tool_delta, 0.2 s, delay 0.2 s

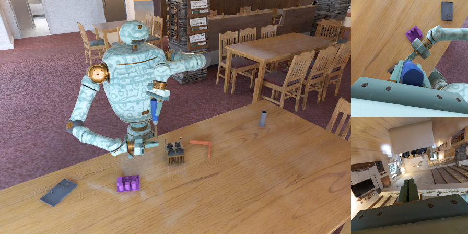R -118 785 1024, 96 12 26, -26 0 96, 3. L -114 589 1022, -22 94 -27, -77 0 64, 32. Base. Camera 930, -1 52 85, 100 2 0

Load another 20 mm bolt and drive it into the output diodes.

R500500500500500500498 L492500508500500500468
